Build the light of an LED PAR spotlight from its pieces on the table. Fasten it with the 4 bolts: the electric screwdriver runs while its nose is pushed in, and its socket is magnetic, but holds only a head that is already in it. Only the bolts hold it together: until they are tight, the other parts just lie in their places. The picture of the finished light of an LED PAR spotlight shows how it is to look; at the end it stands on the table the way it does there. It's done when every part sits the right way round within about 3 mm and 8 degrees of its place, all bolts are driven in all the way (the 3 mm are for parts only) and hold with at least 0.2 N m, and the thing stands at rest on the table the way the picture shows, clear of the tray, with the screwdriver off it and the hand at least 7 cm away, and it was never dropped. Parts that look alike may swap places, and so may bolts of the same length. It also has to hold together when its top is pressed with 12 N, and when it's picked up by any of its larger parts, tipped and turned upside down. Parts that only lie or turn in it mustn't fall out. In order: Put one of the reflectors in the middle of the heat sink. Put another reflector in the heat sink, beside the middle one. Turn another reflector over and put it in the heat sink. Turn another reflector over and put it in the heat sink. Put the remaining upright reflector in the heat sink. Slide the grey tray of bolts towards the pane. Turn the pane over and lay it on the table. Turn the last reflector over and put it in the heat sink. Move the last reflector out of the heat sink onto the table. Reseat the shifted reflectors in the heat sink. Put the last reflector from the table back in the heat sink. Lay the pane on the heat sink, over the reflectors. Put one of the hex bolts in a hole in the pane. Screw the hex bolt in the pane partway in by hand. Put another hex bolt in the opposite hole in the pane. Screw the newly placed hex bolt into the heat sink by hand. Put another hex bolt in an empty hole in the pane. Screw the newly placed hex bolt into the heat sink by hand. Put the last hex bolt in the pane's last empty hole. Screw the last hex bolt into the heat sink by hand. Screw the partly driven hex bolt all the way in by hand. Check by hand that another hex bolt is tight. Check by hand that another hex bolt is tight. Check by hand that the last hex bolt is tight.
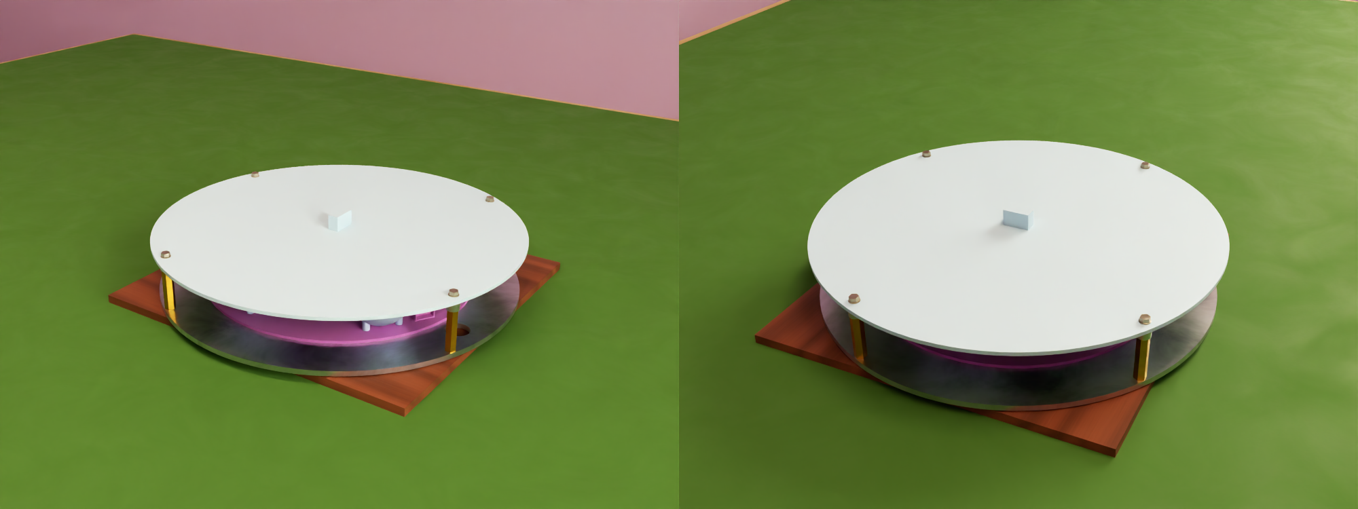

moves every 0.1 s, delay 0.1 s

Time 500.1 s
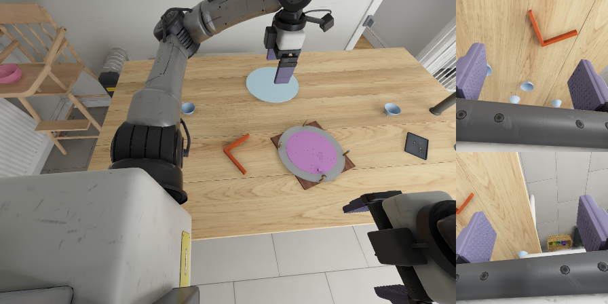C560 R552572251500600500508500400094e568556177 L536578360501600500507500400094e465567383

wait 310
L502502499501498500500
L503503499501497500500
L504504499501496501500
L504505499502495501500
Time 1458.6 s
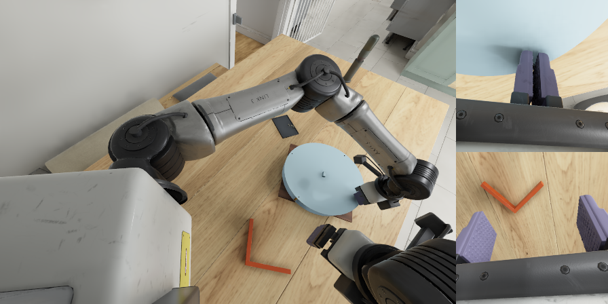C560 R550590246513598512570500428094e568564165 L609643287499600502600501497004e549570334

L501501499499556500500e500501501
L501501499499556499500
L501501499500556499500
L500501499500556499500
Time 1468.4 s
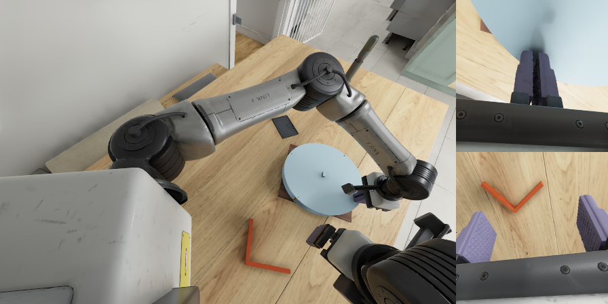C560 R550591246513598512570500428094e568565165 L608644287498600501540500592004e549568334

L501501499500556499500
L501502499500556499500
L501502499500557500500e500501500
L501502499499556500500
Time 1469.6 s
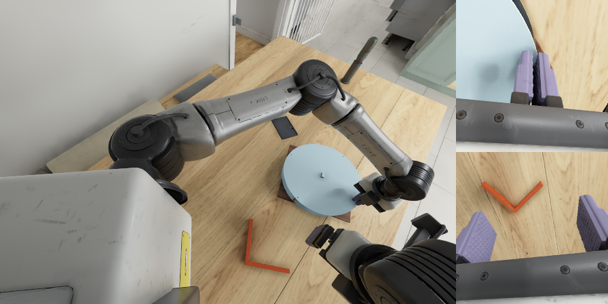C560 R550593246513598512570500428094e568566165 L609645287500600501531501405004e548573334

L500501499499555500514
L500501499500540500511
L500501499500519500500
hold
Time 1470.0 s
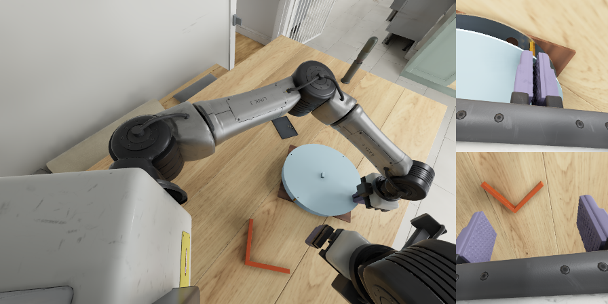C560 R550592246513598512570500428094e568565165 L609645286501600500475501403007e548574335

hold
hold
L500499500500499500500
L500499500500486500500
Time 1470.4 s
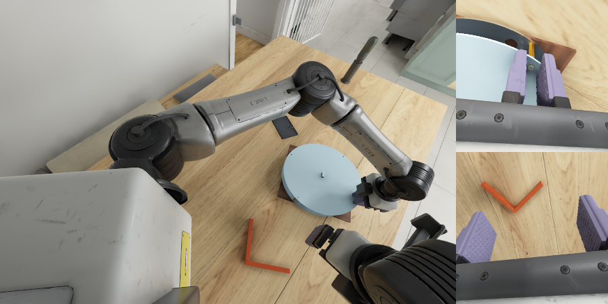C560 R550592246513598512570500428094e568565165 L609645286501600500475500403015e548574335

L500499500500467500500
L500499501500455500500e501496500
L500500501500452500500
L500500500500451500500
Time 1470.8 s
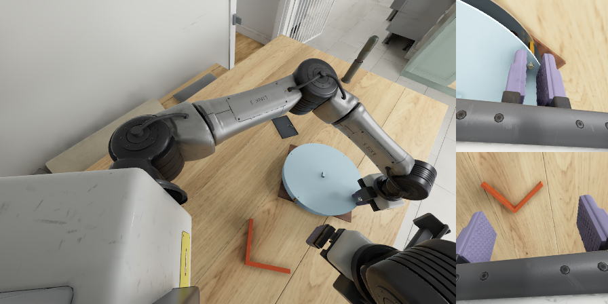C560 R550590246512598512570500428094e568564165 L609643287501600501530501405015e548570335

L500499499500451500500
L500501500500451500500
L500501500500451500500e501496499
L500500500500451500500
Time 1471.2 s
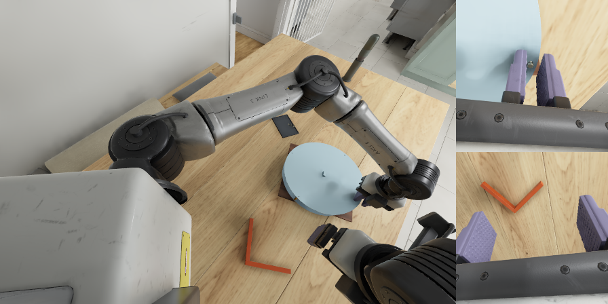C560 R550590246513598512570500428094e568564165 L609643287500600502585501447015e548569334

L500499500500452500500
L499500501500452500500
L499501501500452500500
L500500500500465500500
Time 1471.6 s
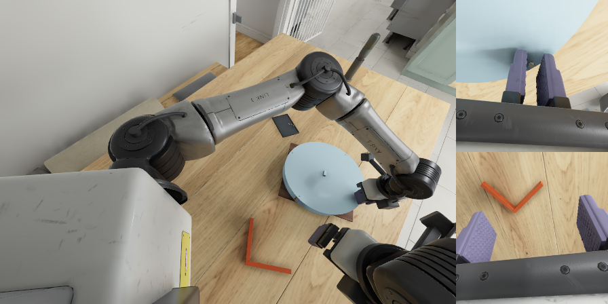C560 R550589246513598512570500428094e568563165 L608642287499600502599501513015e548568334

L501500499500484500500
L500500500500496500500
hold
L500500500
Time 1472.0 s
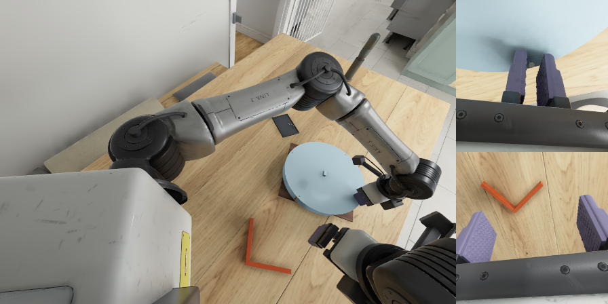C560 R550589246513598512570500428094e568563165 L608642287499600501596501528015e549568334

hold
hold
hold
hold
hold
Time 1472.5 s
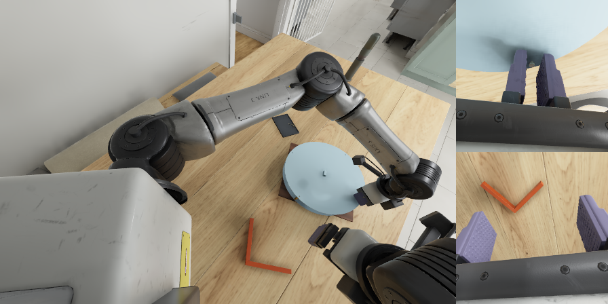C560 R550589246513598512570500428094e568563165 L609642287499600501596501527015e549568334

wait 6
L500500500500496500500
L500500500500489500500
L500500500500476500500e500496499
L500500500500461500500
